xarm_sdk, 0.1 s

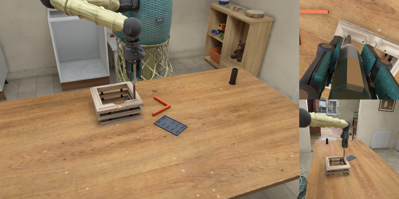R 695 -419 254, 1 1 -100, -3 -100 -1, 31. Base. Camera 1705 -862 816, -74 39 -54, 46 89 1
arm.set_servo_cartesian([694.9, -419.0, 254.1, -179.5, -0.5, -1.8])
arm.set_gripper_position(237)
base.move(0.0, 0.0, 0.0)

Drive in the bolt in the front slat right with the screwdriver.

arm.set_servo_cartesian([694.8, -418.7, 250.5, -179.4, -0.6, -1.8])
arm.set_gripper_position(2)
